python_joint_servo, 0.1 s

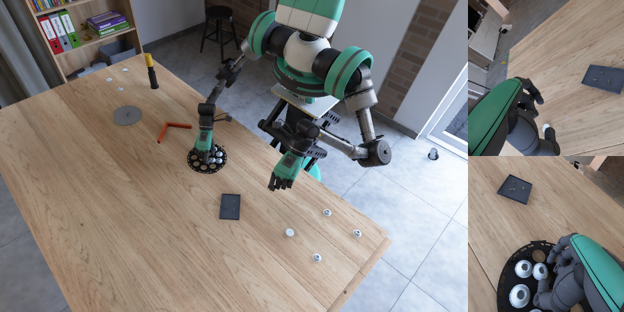R joints 27 31 -33 104 42 -63 10, 500 -82 772, -8 18 -98, 87 49 2, 16, tips 17 25 107, 17 69 108, 6 44 74, -10 41 66, -22 39 60. L joints 26 47 -10 127 33 -96 40, 481 274 932, 0 1 -100, -99 -17 0, 26, tips 16 -18 107, 16 -76 108, 6 -43 74, -10 -40 66, -21 -39 59. Torso joints 231. Base. Camera 1018 608 1774, -45 -48 -75, -73 68 1
right.servo_j([0.469, 0.542, -0.568, 1.823, 0.733, -1.104, 0.174])
right.gripper.move(0.016)
right.move_thumb(0.017, 0.025, 0.107)
right.move_index(0.017, 0.069, 0.108)
right.move_middle(0.006, 0.044, 0.074)
right.move_ring(-0.010, 0.041, 0.066)
right.move_little(-0.022, 0.039, 0.060)
left.servo_j([0.446, 0.816, -0.172, 2.224, 0.583, -1.668, 0.691])
left.gripper.move(0.026)
left.move_thumb(0.016, -0.018, 0.107)
left.move_index(0.016, -0.076, 0.108)
left.move_middle(0.006, -0.043, 0.074)
left.move_ring(-0.010, -0.040, 0.066)
left.move_little(-0.021, -0.039, 0.059)
torso.move(0.231)
base.move(0.000, 0.000, 0.000)

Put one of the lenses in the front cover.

right.servo_j([0.501, 0.544, -0.625, 1.850, 0.654, -1.133, 0.143])
right.gripper.move(0.021)
right.move_thumb(0.016, 0.022, 0.107)
right.move_index(0.017, 0.072, 0.108)
right.move_middle(0.006, 0.044, 0.075)
right.move_little(-0.021, 0.039, 0.059)
left.move_middle(0.006, -0.043, 0.075)
left.move_ring(-0.010, -0.040, 0.065)
